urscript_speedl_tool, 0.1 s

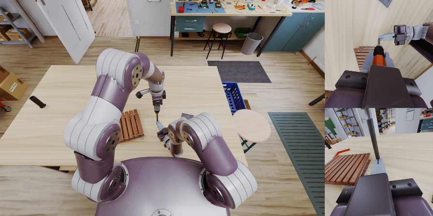R -28 827 426, -49 12 87, 87 0 49, 2. L -30 643 438, -1 100 -1, 14 -1 -99, 31. Base. Camera 1707, 0 83 55, 100 0 0

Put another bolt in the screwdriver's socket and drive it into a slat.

speedl(in_tool([0.000, 0.000, 0.000, 0.00, 0.00, 0.00]), a=5) # right
rq_move(255) # right
speedl(in_tool([0.000, 0.000, 0.000, -0.02, 0.00, -2.05]), a=5) # left
rq_move(255) # left
set_base([0.000, 0.000, 0.00])
